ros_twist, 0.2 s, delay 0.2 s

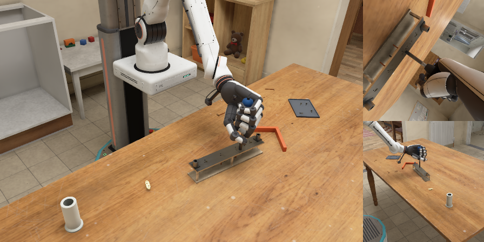R 741 -231 156, 48 -85 -21, 83 52 -22, 0, tips 49 91 145, 29 58 91, 8 54 94, -13 49 88, -30 47 84. Base. Camera 1178 -887 717, -60 58 -55, 69 72 1

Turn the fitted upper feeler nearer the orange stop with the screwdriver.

twist: {linear: {x: -0.011, y: -0.021, z: -0.001}, angular: {x: 0.00, y: 0.00, z: 0.00}}
gripper: {position: 0.000}
thumb: {thumb_x: 0.000, thumb_y: 0.000, thumb_z: 0.000}
index: {index_x: 0.000, index_y: 0.000, index_z: 0.000}
middle: {middle_x: 0.000, middle_y: 0.000, middle_z: 0.000}
ring: {ring_x: 0.000, ring_y: 0.000, ring_z: 0.000}
little: {little_x: 0.000, little_y: 0.000, little_z: 0.000}
cmd_vel: {linear: {x: 0.000, y: 0.000}, angular: {z: 0.00}}
